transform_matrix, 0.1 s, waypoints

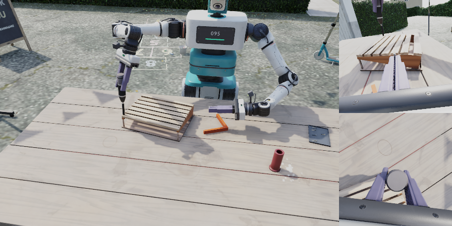R 518 -429 240, 26 -24 -93, -65 -76 1, 36. L 435 11 99, 0 -99 -11, -100 0 0, 2. Base. Camera 1634 -20 875, -82 -13 -56, -15 99 0
right matrix: 0.708 -0.655 0.265 0.518 -0.608 -0.756 -0.243 -0.429 0.359 0.011 -0.933 0.240; gripper: 0.036
left matrix: 0.003 -1.000 0.000 0.435 -0.112 0.000 -0.994 0.011 0.994 0.003 -0.112 0.099; gripper: 0.002
base: 0.000 0.000 0.000

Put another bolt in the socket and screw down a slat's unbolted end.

right matrix: 0.706 -0.657 0.264 0.518 -0.611 -0.754 -0.243 -0.429 0.358 0.010 -0.934 0.248; gripper: 0.020
left matrix: 0.010 -1.000 0.005 0.434 -0.116 -0.006 -0.993 0.011 0.993 0.009 -0.116 0.099; gripper: 0.000
base: -0.001 0.000 0.000
